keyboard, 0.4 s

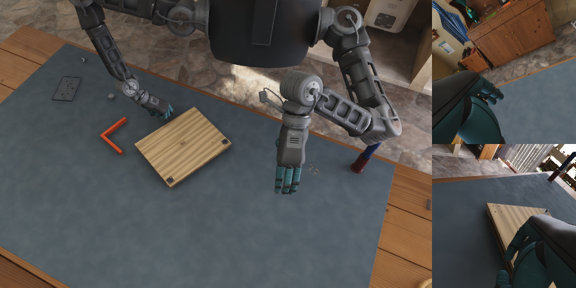R -233 1128 869, -1 100 1, 100 1 -9, 8, tips 17 31 106, 18 64 108, 7 43 74, -10 40 66. L 165 756 411, 0 100 0, 11 0 99, 96, tips 15 12 123, 21 -106 124, 4 -106 125, -13 -107 122. Base. Camera 1172, 0 84 54, 100 0 0

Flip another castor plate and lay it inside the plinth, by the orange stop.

R> a69 f12 w39 q19 j2 x1
